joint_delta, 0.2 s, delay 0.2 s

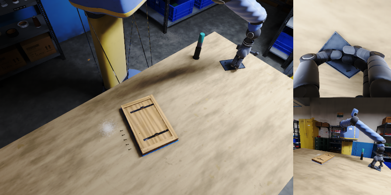R joints 89 -2 -128 67 -54 13 -94, 844 108 6, 0 0 -100, -22 -97 0, 0, tips 0 -12 155, 15 11 158, -15 11 158. Torso joints 792. Base. Camera 732 -1055 954, -27 53 -80, 89 45 1

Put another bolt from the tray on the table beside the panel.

R497499499498502498500506t500497503i500503502m500503502 B500500500
